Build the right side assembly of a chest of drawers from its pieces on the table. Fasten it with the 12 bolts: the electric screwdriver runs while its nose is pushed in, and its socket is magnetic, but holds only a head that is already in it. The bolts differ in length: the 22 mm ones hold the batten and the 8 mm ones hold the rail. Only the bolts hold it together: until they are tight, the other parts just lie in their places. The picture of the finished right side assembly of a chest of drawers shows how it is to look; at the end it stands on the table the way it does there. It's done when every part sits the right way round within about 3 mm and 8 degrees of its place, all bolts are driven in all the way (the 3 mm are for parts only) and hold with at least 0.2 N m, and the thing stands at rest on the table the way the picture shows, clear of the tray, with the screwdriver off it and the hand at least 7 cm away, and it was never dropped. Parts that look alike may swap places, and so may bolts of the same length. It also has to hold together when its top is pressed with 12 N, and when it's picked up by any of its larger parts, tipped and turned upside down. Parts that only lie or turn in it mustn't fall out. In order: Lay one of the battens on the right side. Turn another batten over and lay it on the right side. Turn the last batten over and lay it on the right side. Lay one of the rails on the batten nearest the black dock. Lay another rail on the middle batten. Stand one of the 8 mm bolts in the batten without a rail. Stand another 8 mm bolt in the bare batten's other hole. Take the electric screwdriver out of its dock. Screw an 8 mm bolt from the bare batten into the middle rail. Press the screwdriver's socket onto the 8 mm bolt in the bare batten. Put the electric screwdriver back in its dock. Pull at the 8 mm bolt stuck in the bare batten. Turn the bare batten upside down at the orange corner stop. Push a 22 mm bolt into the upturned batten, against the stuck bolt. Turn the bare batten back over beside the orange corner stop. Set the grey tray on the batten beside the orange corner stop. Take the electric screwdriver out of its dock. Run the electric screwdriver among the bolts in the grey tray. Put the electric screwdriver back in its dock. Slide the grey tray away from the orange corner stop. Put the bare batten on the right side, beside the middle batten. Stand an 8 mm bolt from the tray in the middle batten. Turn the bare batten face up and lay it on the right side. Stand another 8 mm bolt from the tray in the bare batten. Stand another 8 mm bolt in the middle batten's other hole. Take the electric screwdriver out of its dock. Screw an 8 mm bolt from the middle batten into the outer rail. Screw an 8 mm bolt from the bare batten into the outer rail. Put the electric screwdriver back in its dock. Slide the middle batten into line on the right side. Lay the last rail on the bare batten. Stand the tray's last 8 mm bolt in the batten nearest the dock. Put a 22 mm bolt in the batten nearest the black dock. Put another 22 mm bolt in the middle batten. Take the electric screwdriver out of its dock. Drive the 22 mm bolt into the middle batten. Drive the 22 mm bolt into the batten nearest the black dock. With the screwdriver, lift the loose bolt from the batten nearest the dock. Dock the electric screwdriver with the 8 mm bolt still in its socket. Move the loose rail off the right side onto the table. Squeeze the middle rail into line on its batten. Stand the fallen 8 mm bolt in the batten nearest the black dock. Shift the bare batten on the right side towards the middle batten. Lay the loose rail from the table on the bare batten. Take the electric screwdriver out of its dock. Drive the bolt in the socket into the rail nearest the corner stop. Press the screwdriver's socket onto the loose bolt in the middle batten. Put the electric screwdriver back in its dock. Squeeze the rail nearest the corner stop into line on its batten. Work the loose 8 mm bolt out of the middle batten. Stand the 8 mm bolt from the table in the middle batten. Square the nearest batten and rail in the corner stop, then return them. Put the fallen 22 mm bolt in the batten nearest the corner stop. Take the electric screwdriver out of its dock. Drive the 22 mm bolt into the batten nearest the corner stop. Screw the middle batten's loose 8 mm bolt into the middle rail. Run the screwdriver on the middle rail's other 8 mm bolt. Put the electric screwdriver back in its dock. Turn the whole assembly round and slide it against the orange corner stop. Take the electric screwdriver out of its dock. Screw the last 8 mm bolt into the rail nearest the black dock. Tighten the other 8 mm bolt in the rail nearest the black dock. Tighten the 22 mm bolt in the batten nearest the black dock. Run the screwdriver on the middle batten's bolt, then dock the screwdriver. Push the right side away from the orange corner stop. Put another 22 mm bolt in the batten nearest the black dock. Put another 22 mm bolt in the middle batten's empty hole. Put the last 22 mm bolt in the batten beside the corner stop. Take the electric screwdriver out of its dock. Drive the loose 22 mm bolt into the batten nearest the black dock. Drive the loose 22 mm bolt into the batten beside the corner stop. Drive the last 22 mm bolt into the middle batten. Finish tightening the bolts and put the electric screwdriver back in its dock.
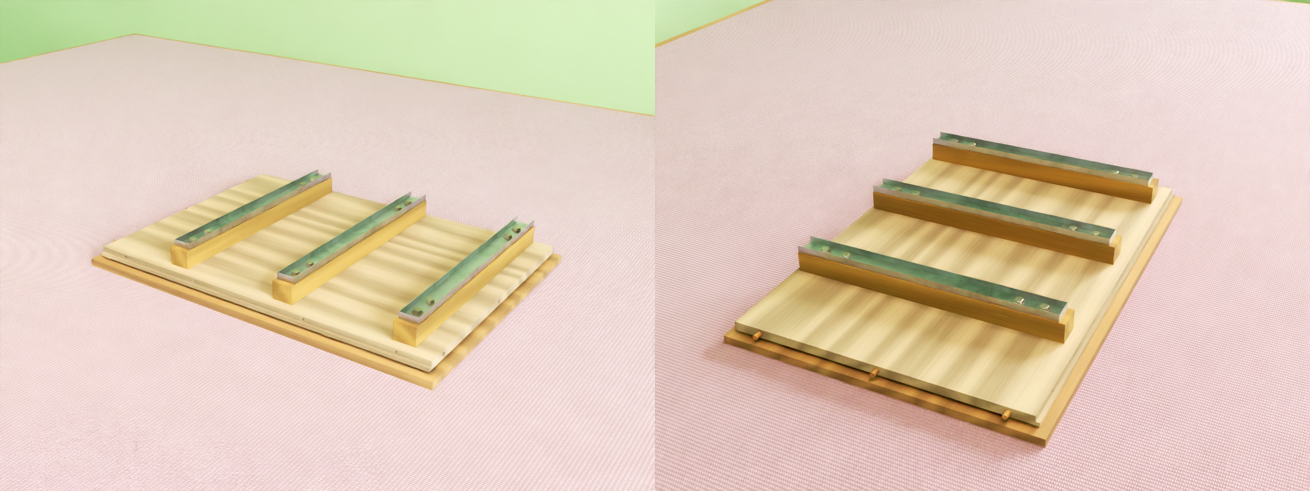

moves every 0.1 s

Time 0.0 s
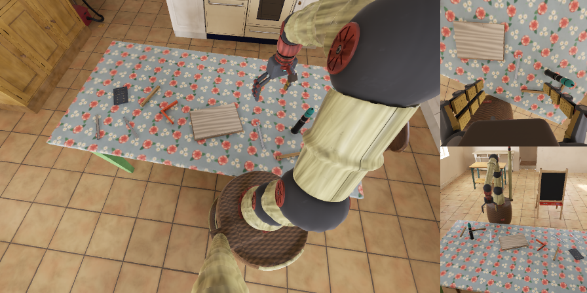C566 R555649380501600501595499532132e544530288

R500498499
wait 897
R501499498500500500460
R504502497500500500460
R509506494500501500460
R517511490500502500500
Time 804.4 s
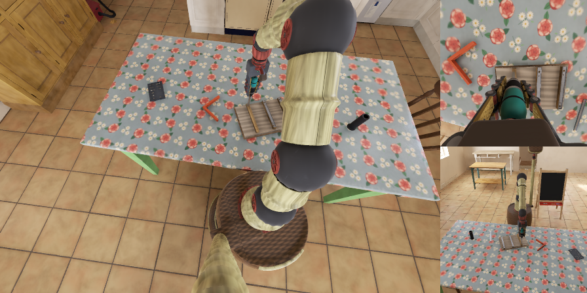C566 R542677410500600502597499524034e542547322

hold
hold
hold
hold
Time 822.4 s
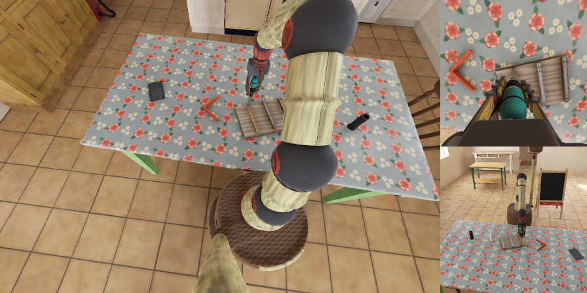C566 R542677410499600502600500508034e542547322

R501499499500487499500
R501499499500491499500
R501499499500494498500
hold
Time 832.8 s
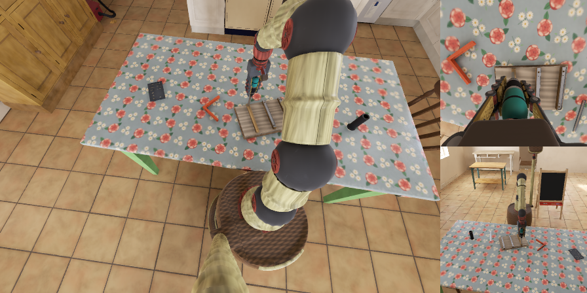C566 R543677410500600502597500524034e542548323

hold
R501499498
hold
hold
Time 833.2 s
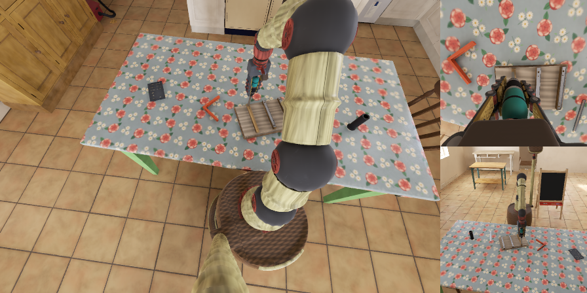C566 R543677410500600502597500524034e542547322

R500499499
hold
hold
hold
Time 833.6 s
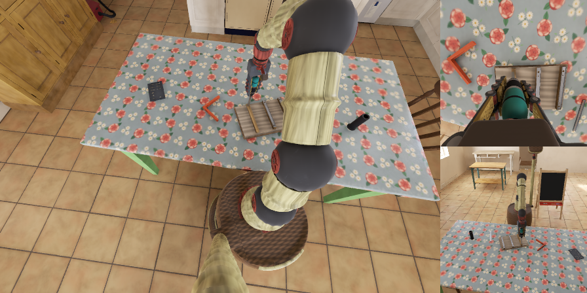C566 R543677410500600502597500524034e542547322

hold
hold
hold
hold
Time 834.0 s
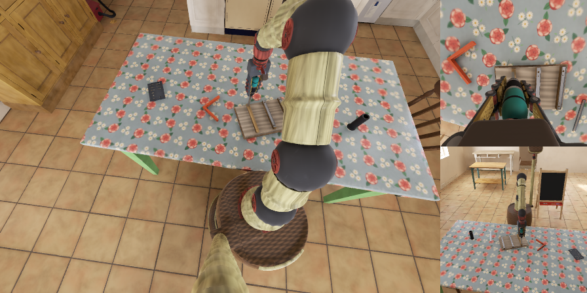C566 R543677410500600501597500524034e542547323

hold
hold
hold
hold
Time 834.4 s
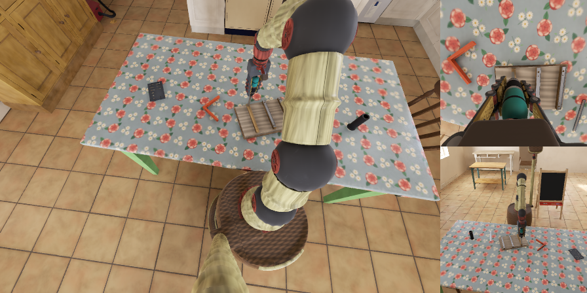C566 R543677410500600501597500524034e542548323

hold
hold
hold
hold
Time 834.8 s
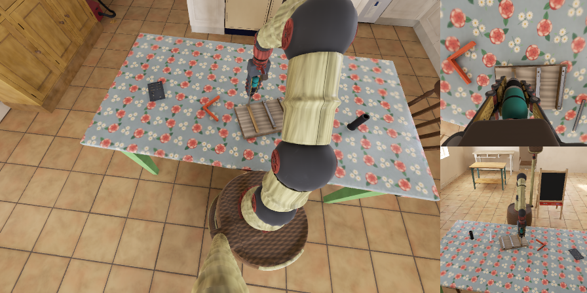C566 R543677410500600501597500524034e542547323

hold
hold
hold
hold
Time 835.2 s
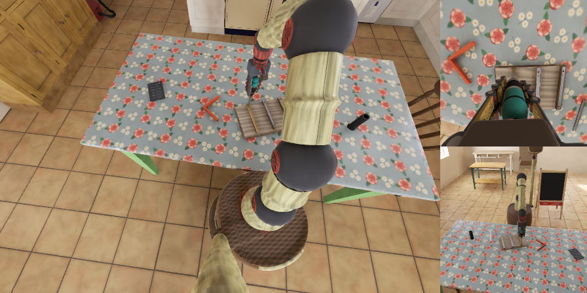C566 R543677410500600501597500524034e542547323

hold
hold
hold
hold
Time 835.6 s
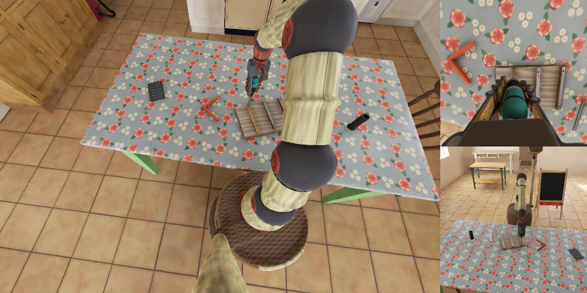C566 R543677410500600501597500524034e542547323

hold
hold
hold
hold
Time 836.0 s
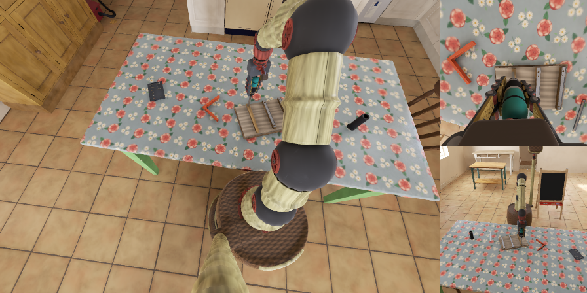C566 R543677410500600501597500524034e542547323

hold
hold
hold
hold
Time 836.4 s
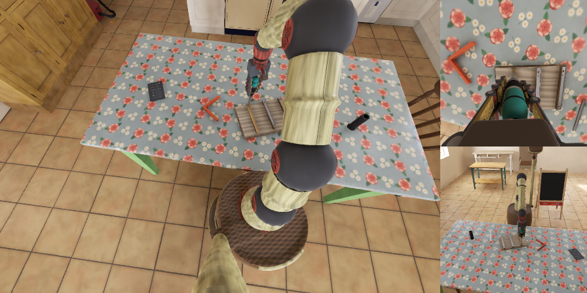C566 R543677410500600501597500524034e542547323

hold
hold
hold
hold
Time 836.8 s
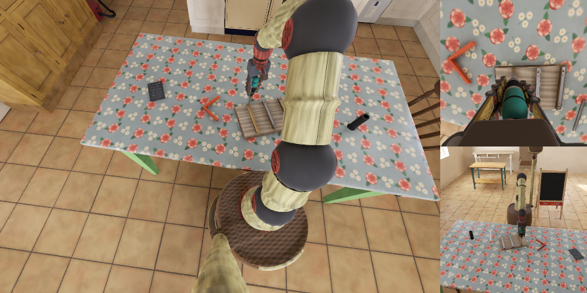C566 R543677410500600501597500524034e542547323

hold
hold
hold
hold
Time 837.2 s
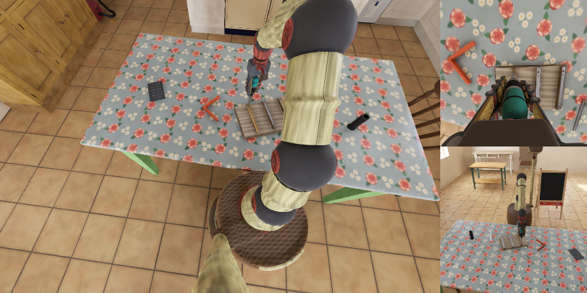C566 R543677410500600501597500524034e542547323

hold
hold
hold
hold
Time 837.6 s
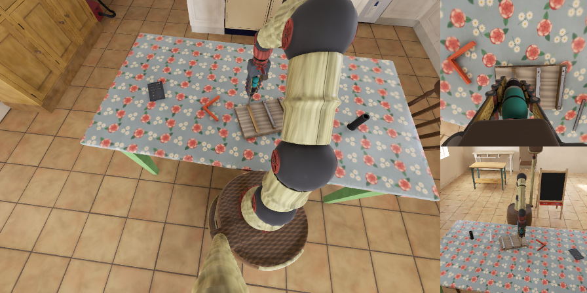C566 R543677410500600501597500524034e542548323

hold
hold
hold
hold
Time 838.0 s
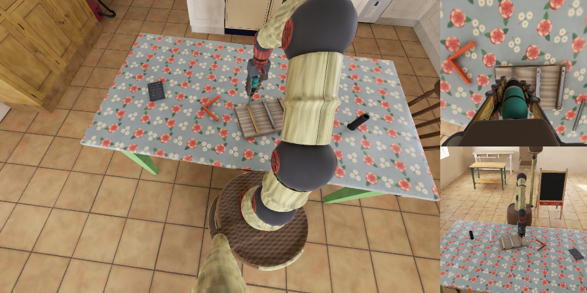C566 R543677410500600501597500524034e542547323

hold
hold
hold
hold
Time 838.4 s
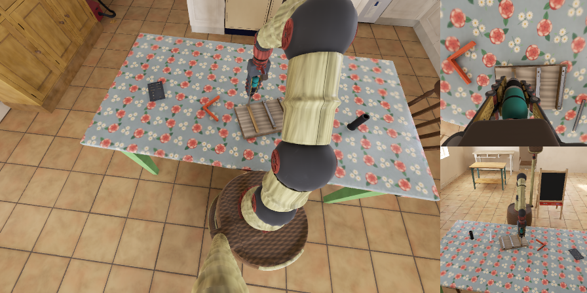C566 R543677410500600501597500524034e542547323

hold
hold
hold
hold
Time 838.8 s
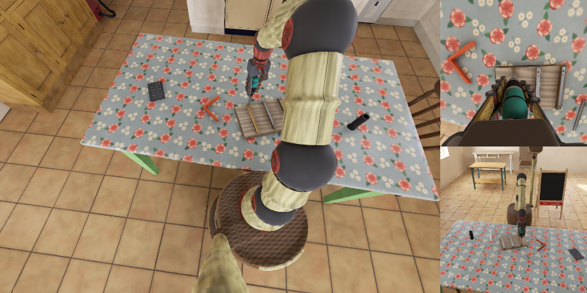C566 R543677410500600501597500524034e542548323

hold
hold
hold
hold
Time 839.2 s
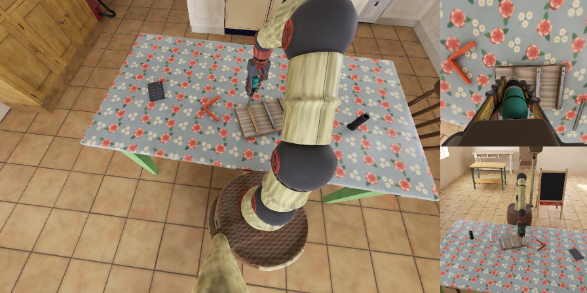C566 R543677410500600501597500524034e542547323

hold
hold
hold
hold
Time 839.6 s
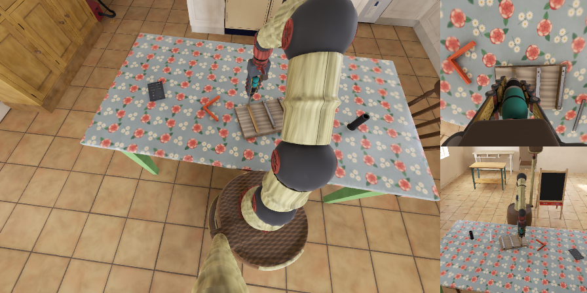C566 R543677410500600501597500524034e542547323

hold
hold
hold
hold
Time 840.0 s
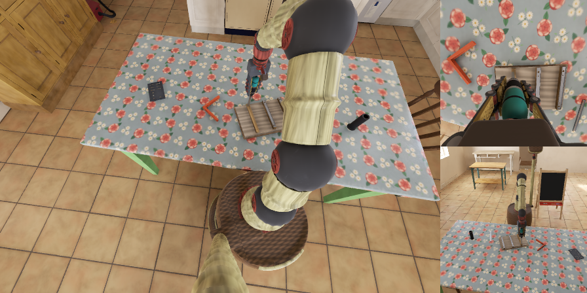C566 R543677410500600501597500524034e542547323

hold
hold
hold
hold
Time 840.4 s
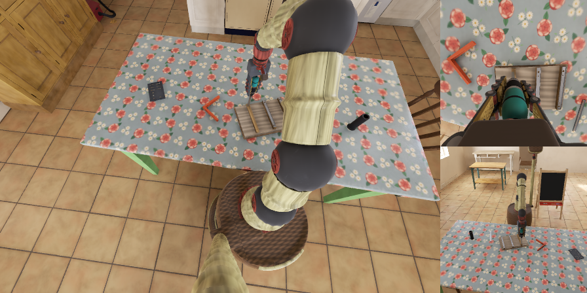C566 R543677410500600501597500524034e542547323

hold
hold
hold
hold
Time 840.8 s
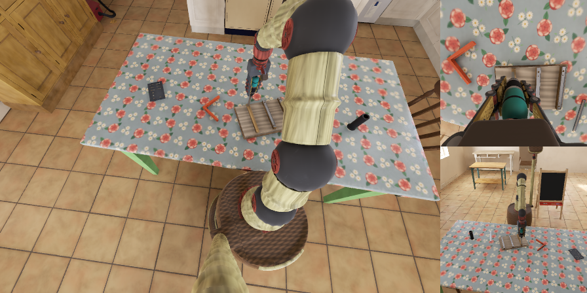C566 R543677410500600501597500524034e542547323

hold
hold
hold
R500499499
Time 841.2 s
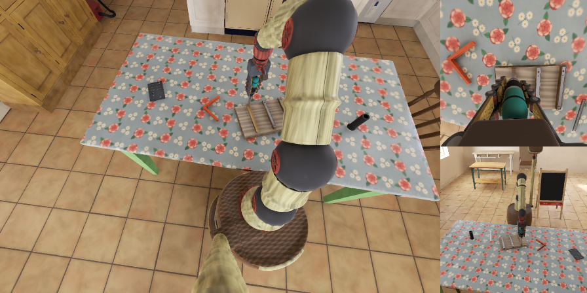C566 R543677410500600501597500524034e542547323

R499498499
R499498499500500498500
R499499499
R499499499
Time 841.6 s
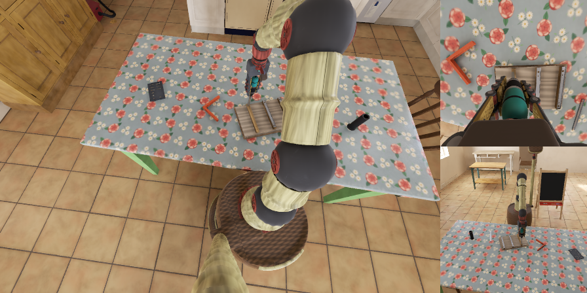C566 R542677410501600501597499524034e542547322

R499499499501500499500
hold
hold
hold
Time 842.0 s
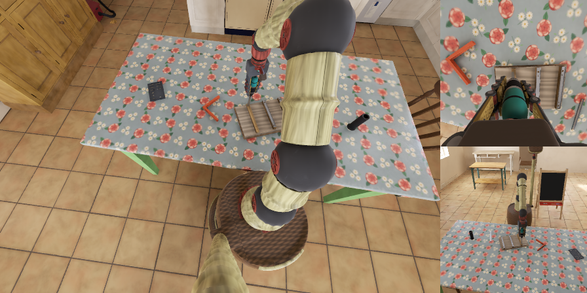C566 R542677410502600502597498524034e541547322

R499499499
hold
R499499499500500499500
R500499499
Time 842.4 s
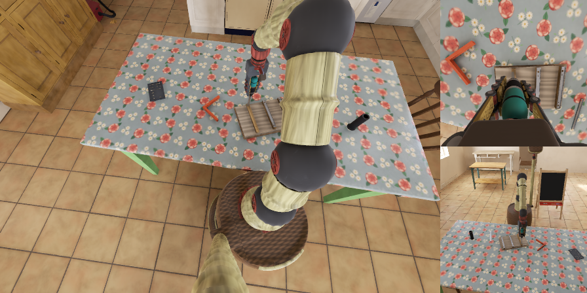C566 R542677410502600502597497524034e541547322

hold
hold
hold
hold
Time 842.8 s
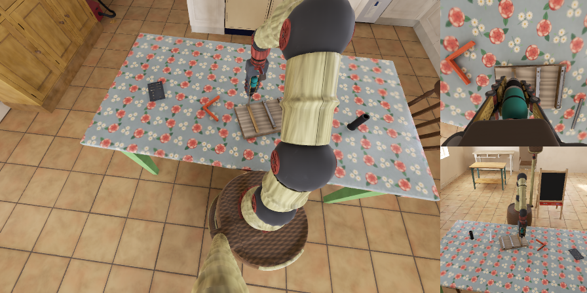C566 R542677410502600502597497524034e541547322

hold
hold
hold
hold
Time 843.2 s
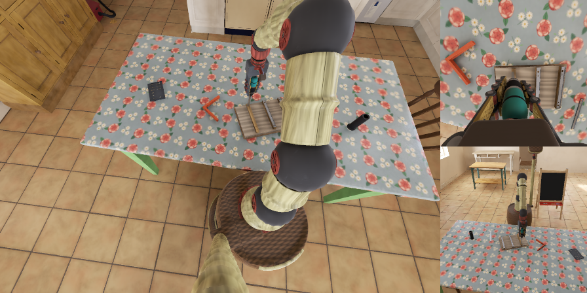C566 R542677410502600502597497524034e541547322

hold
hold
hold
hold
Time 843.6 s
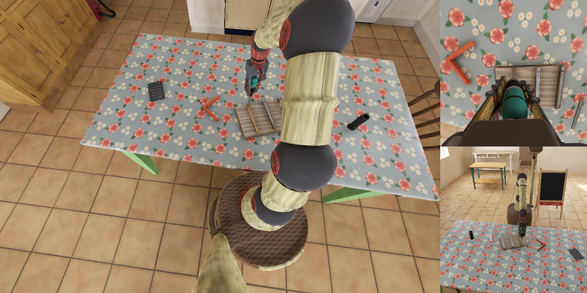C566 R542677410502600502597497524034e541547322

R500499498
R501499498
hold
R501499499
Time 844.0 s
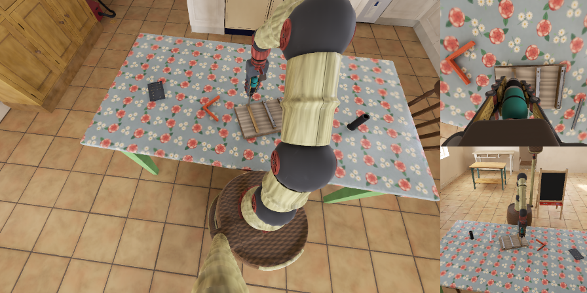C566 R542677410502600502597497524034e541547322

R501499499
hold
R501499499
hold
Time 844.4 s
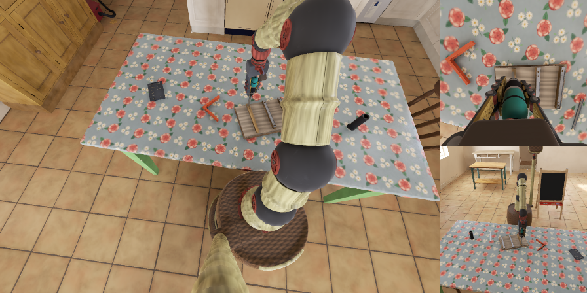C566 R542677410502600502597498524034e541547322

hold
R501499499
hold
hold
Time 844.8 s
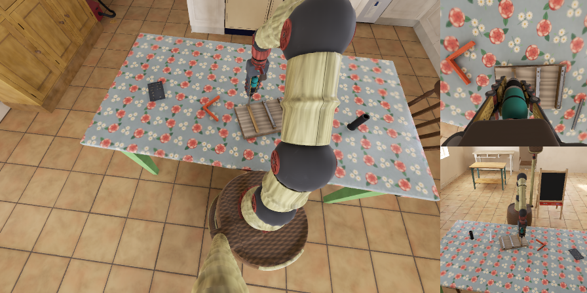C566 R542677410502600502597498524034e541547322

R501499499
hold
R501500499
R501501499
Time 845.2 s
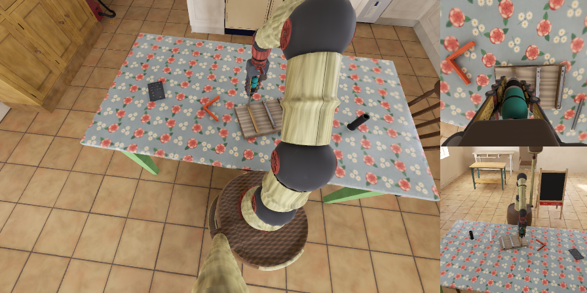C566 R542677410502600502597498524034e542547322

hold
R501501499
R501502499
hold
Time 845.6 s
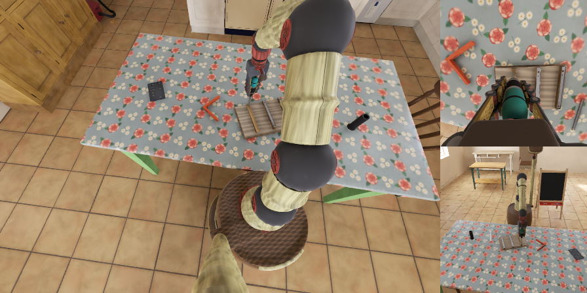C566 R542677410502600502597498524034e542548323

hold
R501502499
hold
R501501499501501499500
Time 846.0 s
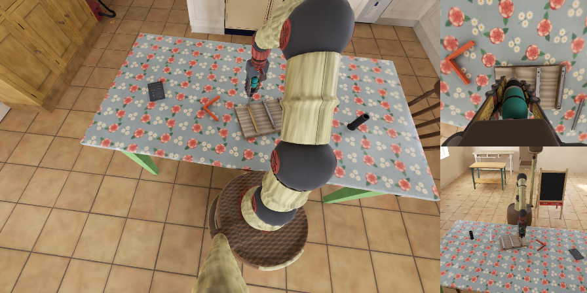C566 R542677410502600501597498525034e542548323

R501501499
hold
hold
hold
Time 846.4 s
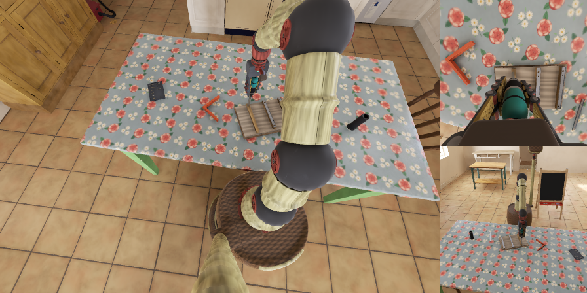C566 R542677410502600502597498524034e541548323

R501502499
hold
hold
hold
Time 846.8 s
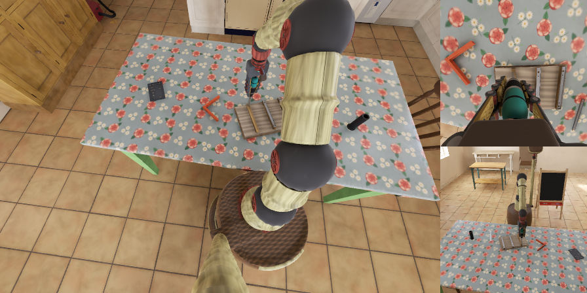C566 R542677410502600502597498524034e541548323

hold
R501502499
hold
hold
